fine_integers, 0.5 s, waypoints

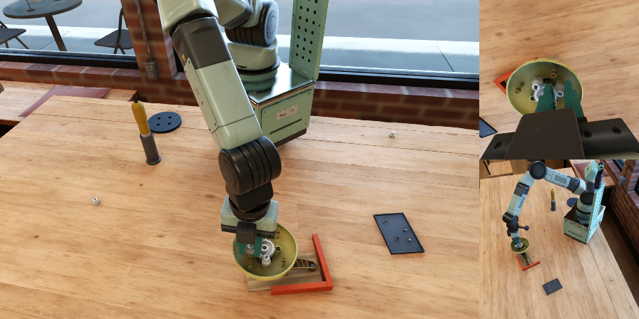R 308 396 126, 0 -1 -100, 71 -70 1, 19. Camera 496 680 667, -39 -63 -67, -83 55 -4
30810,39624,12607,28872,12092,-3,1923

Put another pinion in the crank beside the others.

30302,39455,13999,28828,12214,-23,1923
